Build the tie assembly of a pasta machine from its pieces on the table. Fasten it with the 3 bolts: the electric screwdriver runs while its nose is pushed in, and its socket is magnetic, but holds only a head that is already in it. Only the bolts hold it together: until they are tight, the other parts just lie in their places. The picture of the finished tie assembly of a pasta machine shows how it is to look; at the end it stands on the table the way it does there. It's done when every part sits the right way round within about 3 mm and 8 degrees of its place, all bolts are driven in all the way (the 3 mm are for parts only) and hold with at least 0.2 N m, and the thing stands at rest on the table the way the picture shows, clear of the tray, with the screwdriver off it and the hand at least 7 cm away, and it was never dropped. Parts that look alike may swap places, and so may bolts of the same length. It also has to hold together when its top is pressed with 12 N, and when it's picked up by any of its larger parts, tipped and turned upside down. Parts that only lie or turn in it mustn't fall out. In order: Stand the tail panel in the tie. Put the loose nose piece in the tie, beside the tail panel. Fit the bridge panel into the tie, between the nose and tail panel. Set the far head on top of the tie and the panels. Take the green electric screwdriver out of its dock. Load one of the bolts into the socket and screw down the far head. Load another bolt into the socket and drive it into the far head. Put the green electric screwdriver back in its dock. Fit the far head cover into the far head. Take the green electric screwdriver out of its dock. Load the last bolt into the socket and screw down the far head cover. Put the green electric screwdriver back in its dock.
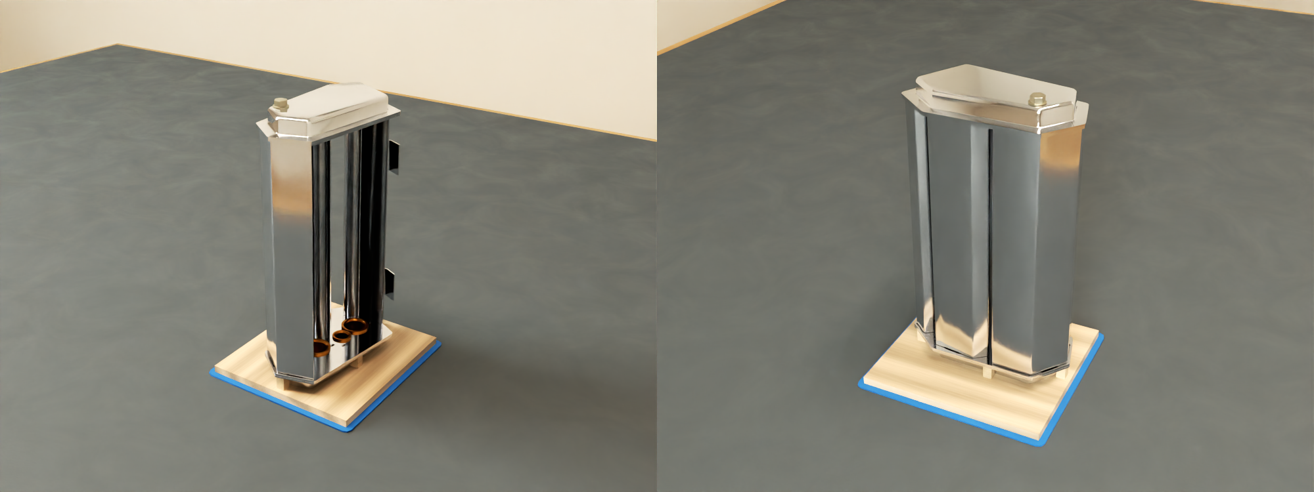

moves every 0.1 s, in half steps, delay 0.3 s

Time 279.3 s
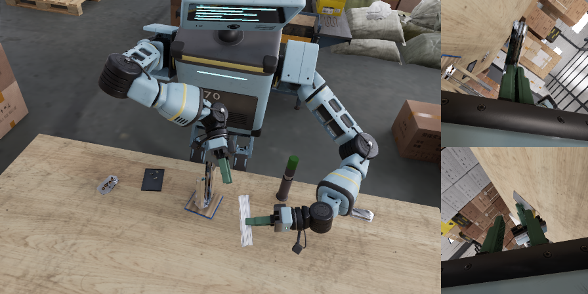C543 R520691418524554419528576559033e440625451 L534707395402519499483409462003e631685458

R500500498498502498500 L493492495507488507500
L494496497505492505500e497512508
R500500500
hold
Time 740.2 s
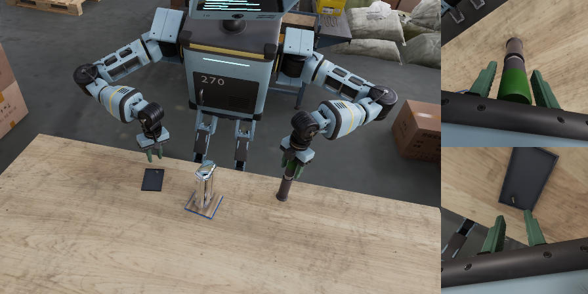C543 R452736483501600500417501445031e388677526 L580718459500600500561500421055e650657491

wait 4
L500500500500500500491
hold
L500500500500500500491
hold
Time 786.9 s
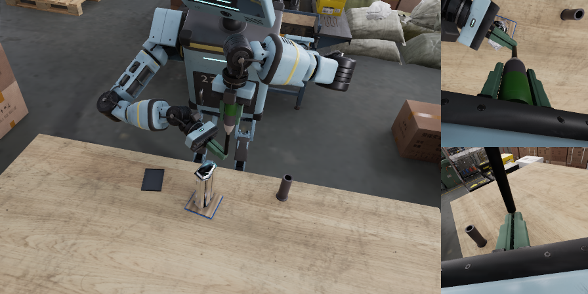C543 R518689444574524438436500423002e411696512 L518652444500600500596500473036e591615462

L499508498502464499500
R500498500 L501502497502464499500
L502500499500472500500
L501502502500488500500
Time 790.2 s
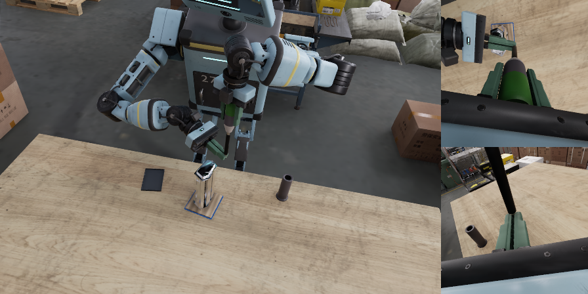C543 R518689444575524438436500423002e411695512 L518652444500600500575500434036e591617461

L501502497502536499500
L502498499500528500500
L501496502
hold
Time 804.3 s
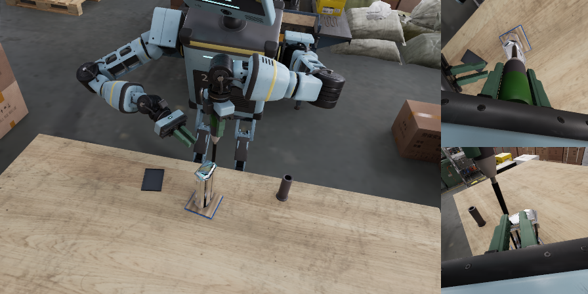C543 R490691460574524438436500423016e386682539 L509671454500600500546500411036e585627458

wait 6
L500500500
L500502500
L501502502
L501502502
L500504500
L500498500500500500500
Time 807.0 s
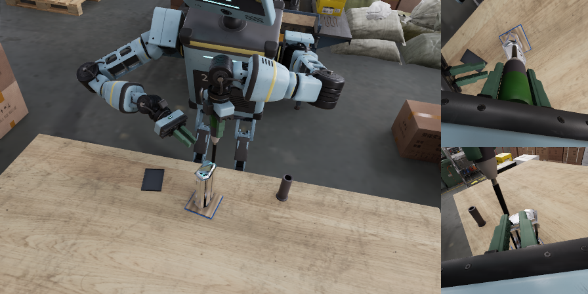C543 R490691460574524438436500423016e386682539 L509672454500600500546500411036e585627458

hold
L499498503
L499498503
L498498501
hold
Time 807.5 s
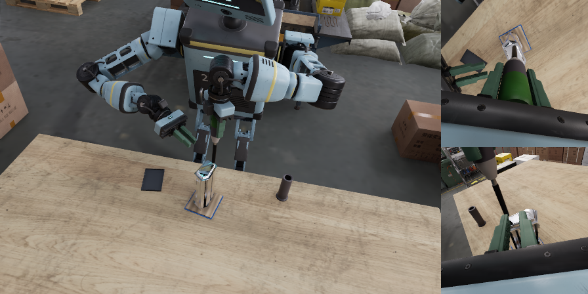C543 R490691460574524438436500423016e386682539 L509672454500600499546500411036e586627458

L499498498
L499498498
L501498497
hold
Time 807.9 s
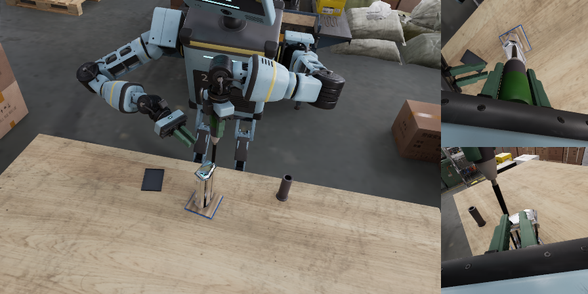C543 R490691460574524438436500423016e386682539 L509672454500600500546500411036e585627458

L502498499
hold
L501498502
L499498503
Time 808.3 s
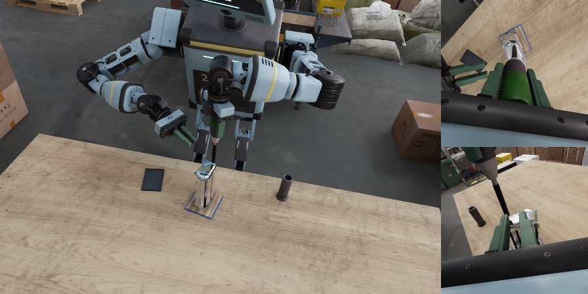C543 R490691460574524438436500423016e386682539 L509672453500600500546500411036e585628458

hold
hold
hold
hold
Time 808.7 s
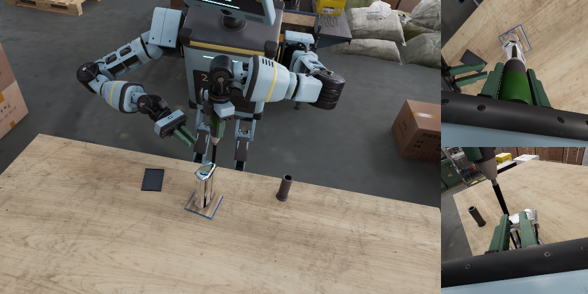C543 R490691460574524438436500423016e386682539 L509672454500600499546500411036e585628458

hold
hold
L500500500
hold
L500502500
L500502500
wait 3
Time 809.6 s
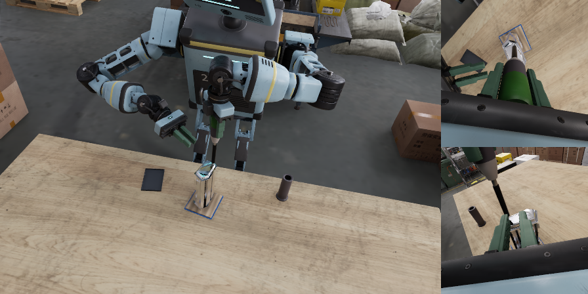C543 R490691460574524438436500423016e386682539 L509672454500600500546500411036e585628458

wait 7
L500500500
L500502500
hold
L503500501
L501500502
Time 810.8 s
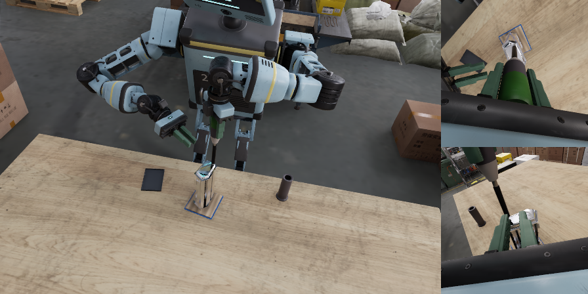C543 R490691460574524438436500423016e386682539 L509673454500600500546500411036e585628458

hold
L498502501
hold
L499504498
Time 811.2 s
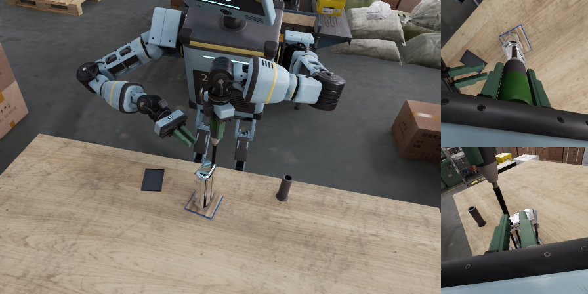C543 R490691460574524438436500423016e386682539 L509673454500600500547500411036e586628458

L501506497
hold
L500506500
L500508500
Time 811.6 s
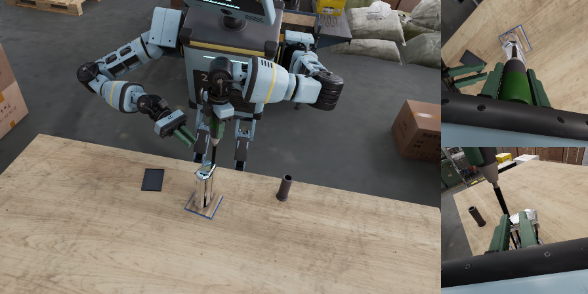C543 R490691460574524438436500423016e386682539 L509673454500600499546499411036e585628458

L500510500
hold
L500510500
hold
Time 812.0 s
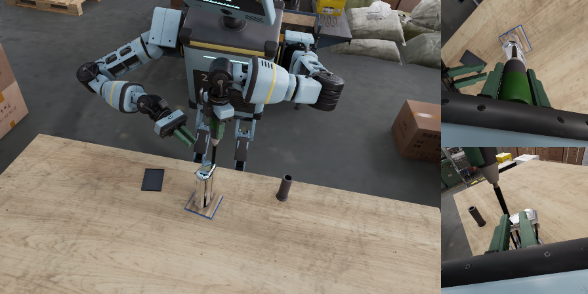C543 R490691460574524438436500423016e386682539 L509674454500600500546500411036e585629458

L500510500
L500510500
hold
L499510498
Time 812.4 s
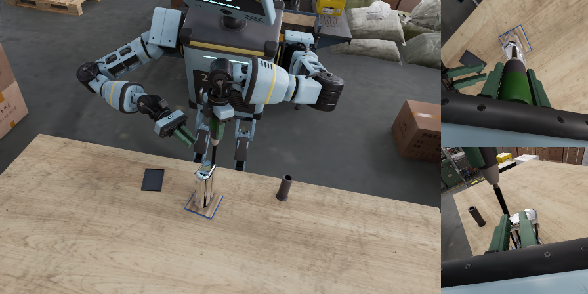C543 R490691460574524438436500423016e386682539 L509674454500600499547499411036e585629457

hold
L500510500
hold
hold
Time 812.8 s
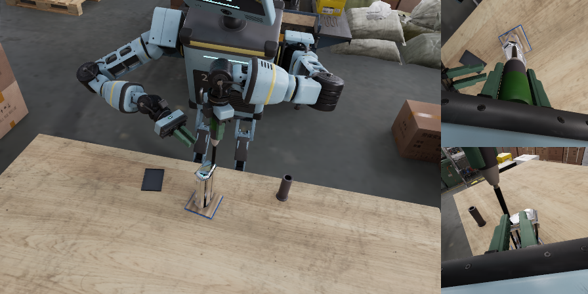C543 R490691460574524438436500423016e386682539 L509674454500600499547499411036e585629457

hold
hold
hold
hold
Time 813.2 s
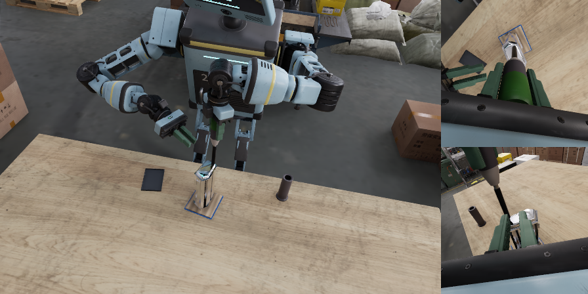C543 R490691460574524438436500423016e386682539 L509675454500600499547499411036e585629457

hold
hold
hold
hold
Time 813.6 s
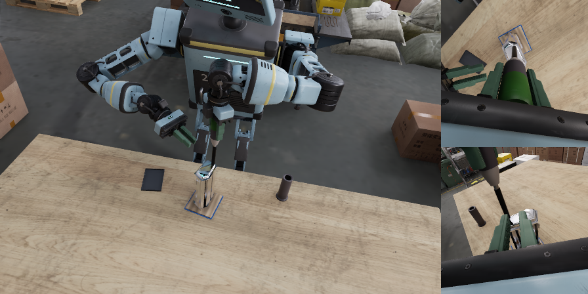C543 R490691460574524438436500423016e386682539 L509675454500600499547499411036e585629457

hold
hold
hold
hold
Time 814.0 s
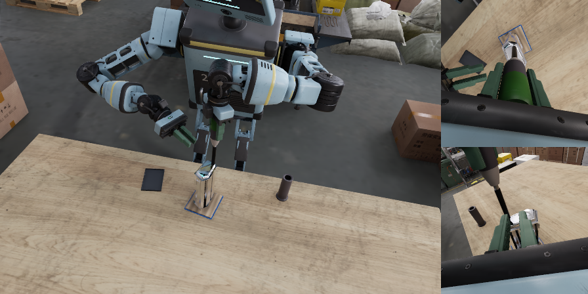C543 R490691460574524438436500423016e386682539 L509675454500600499547499411036e585629457

hold
hold
L500506500500502500500
hold
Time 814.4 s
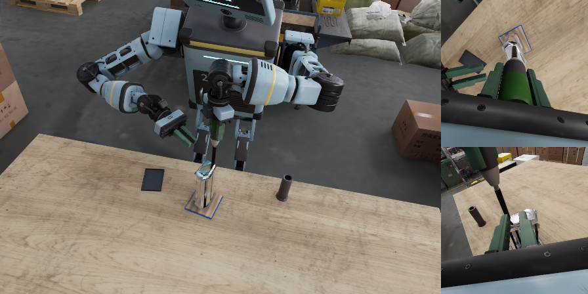C543 R490691460574524438436500423016e386682539 L509675454500600500547500412036e585629457

hold
hold
hold
hold
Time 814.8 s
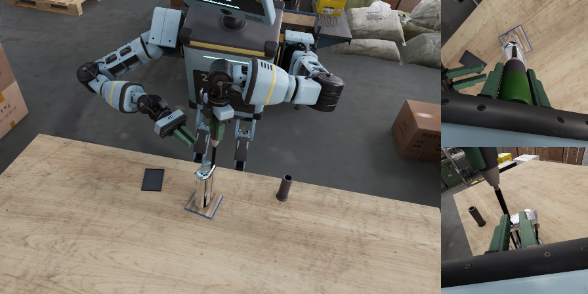C543 R490691460574524438436500423016e386682539 L509675454500600499546499411036e585629457

L500504500
L500500500
L500496500
L500496500
L500494500
L500492500
L500490500
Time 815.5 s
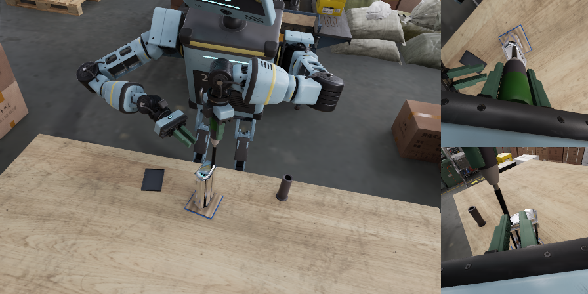C543 R490691460574524438436500423016e386682539 L509674454500600499546500411036e585629457

L501490502
L501490502
L500490500
hold
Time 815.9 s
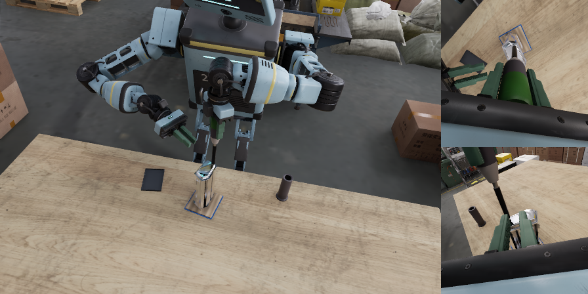C543 R490691460574524438436500423016e386681539 L509673454500600499546500411036e585629458

hold
L500498500
hold
hold
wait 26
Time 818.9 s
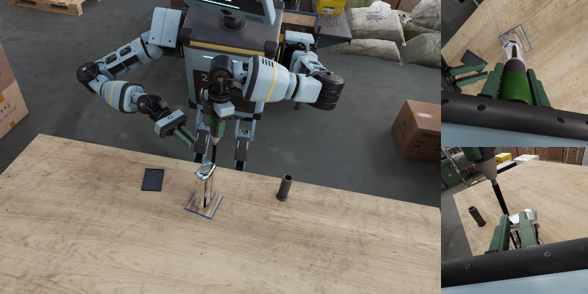C543 R490691460574524438436500423016e386682539 L509672454500600499546500411036e585628458

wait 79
R498498501 L501496502
R486494504 L504484500
R472488505500500500514 L511474500500498500500
R468486507 L529478503500492500500e528486506
R472488505 L550492505502488499500
R486494502 L574508506502484499500
L592522507500482500500e592514512
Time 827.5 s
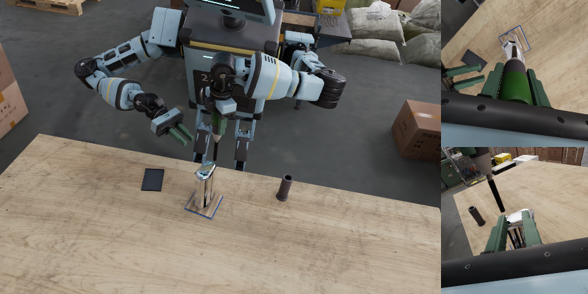C543 R486689461574524438436500423030e384678541 L511668454500600500547500412036e586627458

Re500504500 L598522507500480500500
L601520508502480499500
L598514507500480500500
L599528509502478499500
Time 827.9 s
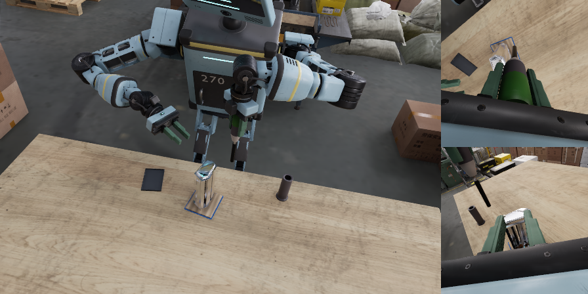C543 R483688461574524438436500423030e382674543 L525670455500600500557500418036e602628460

L598518507500478500500
L598520507499480498500
L598522507499480498500
L594520507500480500500
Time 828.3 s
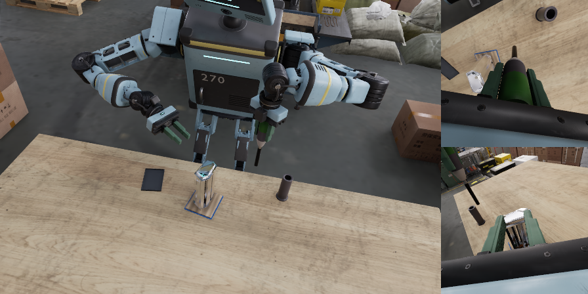C543 R484688461574524438436500423030e382674543 L550676457499600500571500429036e623632468

L578516506500484500500
L561512505502488499500
L541508505502492499500
L527506502499494498500
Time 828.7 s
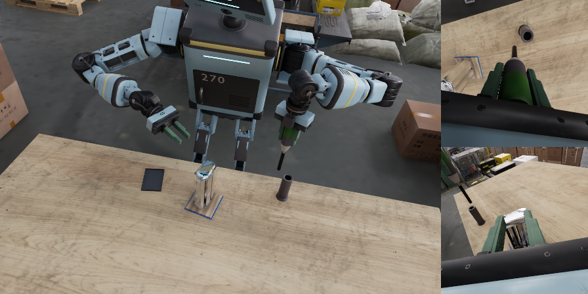C543 R484688461574524438436500423030e382674543 L571681458499600500581500441036e642637481

L515502500499496498500
L506500500500498500500
L502498499
hold
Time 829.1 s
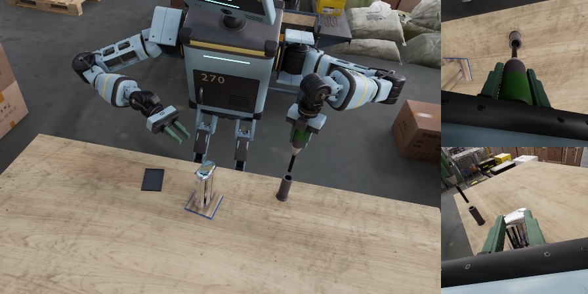C543 R484688461574524438436500423030e382674543 L579683459500600500584500446036e649640489

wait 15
L500500500
L500512500
L500526500e503502503
L499538503
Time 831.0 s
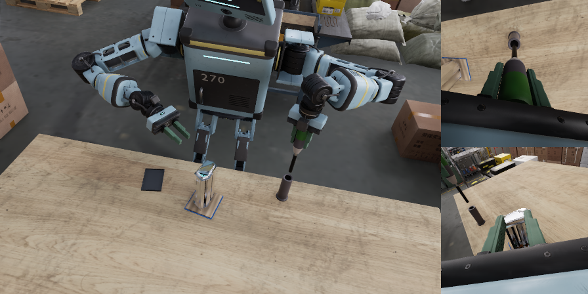C543 R484688461574524438436500423030e382674543 L580683459500600500584500446036e650640490

L499544503
L500554500
L499564498
L500566500
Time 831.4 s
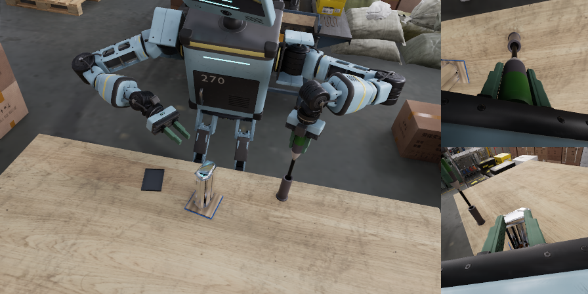C543 R484688461574524438436500423030e382674543 L580690459500600500584500446036e650641490

L498564501
L498556501
L498544501
L500532500
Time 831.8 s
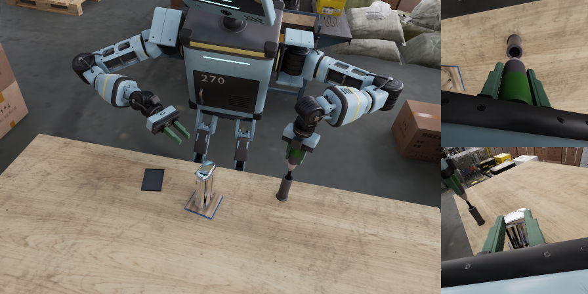C543 R484688461574524438436500423030e382674543 L580705459500600500584500446036e650646491

L500526500e497502499
L500518500
L501512502
L499510503
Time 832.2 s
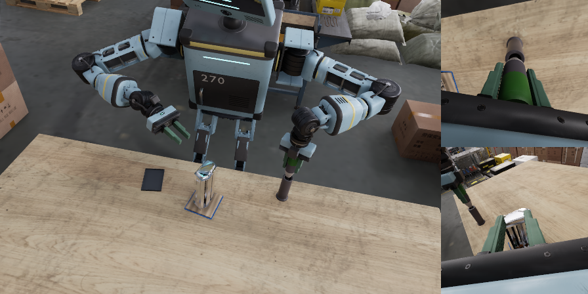C543 R484688461574524438436500423030e382674543 L579714459500600500584500446036e650650490

L500506500
L500504500
L500504500
hold
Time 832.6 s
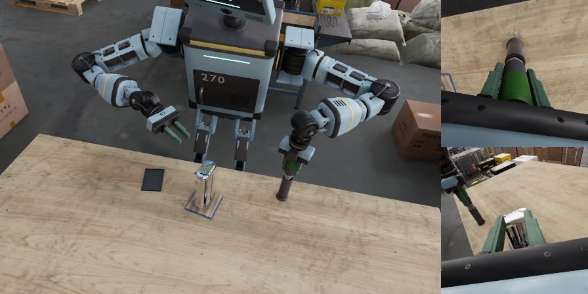C543 R484688461574524438436500423030e382674543 L579717459500600500584500446036e650650490

L500502500
hold
hold
hold
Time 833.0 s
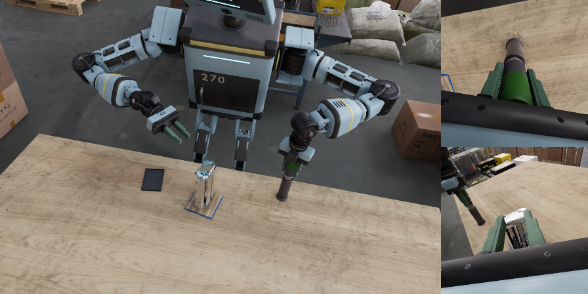C543 R484688461574524438436500423030e382674543 L580718459500600500584500446036e650651490

hold
hold
L498502501500500500516
hold
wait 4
